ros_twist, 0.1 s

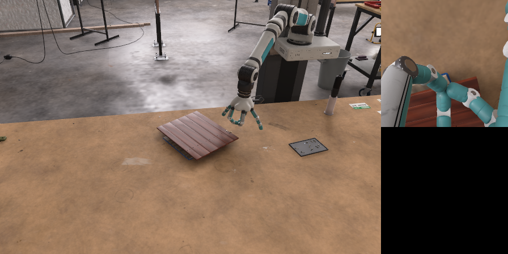R 590 -504 72, 5 -9 -100, 73 -67 9, 3, tips 0 -9 131, 100 -33 139, 7 8 132, -7 8 132, -99 -32 139. Base. Camera 1743 -894 864, -82 11 -56, 14 99 0

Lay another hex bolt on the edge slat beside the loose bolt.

twist: {linear: {x: -0.064, y: -0.157, z: -0.027}, angular: {x: -0.24, y: -0.27, z: -0.74}}
gripper: {position: 0.000}
thumb: {thumb_x: 0.000, thumb_y: 0.000, thumb_z: 0.000}
index: {index_x: 0.000, index_y: 0.000, index_z: 0.000}
middle: {middle_x: 0.000, middle_y: 0.000, middle_z: 0.000}
ring: {ring_x: 0.000, ring_y: 0.000, ring_z: 0.000}
little: {little_x: 0.000, little_y: 0.000, little_z: 0.000}
cmd_vel: {linear: {x: 0.000, y: 0.000}, angular: {z: 0.00}}
